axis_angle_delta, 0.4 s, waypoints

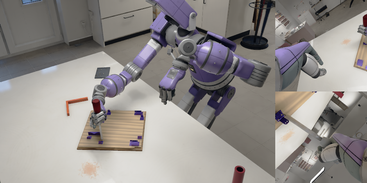R 741 98 166, 93 37 -4, -37 93 -3, 0, tips 35 64 102, 20 39 66, 5 38 66, -10 36 59. L 471 331 319, 0 0 -100, -97 -25 0, 5, tips 15 -32 124, 15 -62 125, 7 -44 74, -10 -41 66. Base. Camera 1052 1084 983, -43 -72 -55, -84 54 -6

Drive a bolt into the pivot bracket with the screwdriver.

right position: 0.1 0.1 -0.4; rotation: -0.70 0.72 0.00 0.5; thumb: -0.1 0.1 0.0; index: 0.1 0.6 -0.8; middle: 0.0 0.8 -0.5; ring: 0.0 0.8 -0.6
left position: 0.0 0.0 0.0; thumb: 0.0 0.1 0.0; middle: 0.0 0.0 0.0; ring: 0.0 0.0 0.0
base: 0.0 0.0 0.0
